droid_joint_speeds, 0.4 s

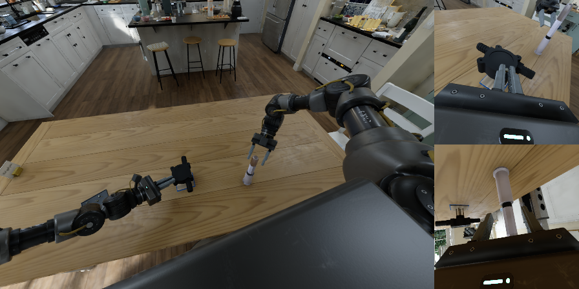R joints 84 47 -122 79 -61 53 -10, 412 -333 900, -49 59 -64, -77 -64 0, 60. L joints 56 45 -110 108 14 -2 -128, 457 69 888, 34 -87 -34, -93 -36 0, 8. Torso joints 804. Base. Camera 121 -26 1494, 59 -22 -78, -35 -94 0

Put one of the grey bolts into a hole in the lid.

[0.00, 0.00, 0.00, 0.00, 0.00, 0.00, 0.00, 0.45, -0.01, 0.00, 0.00, 0.00, 0.01, 0.00, -0.01, 1.00, 0.000, 0.000, 0.000, 0.000]
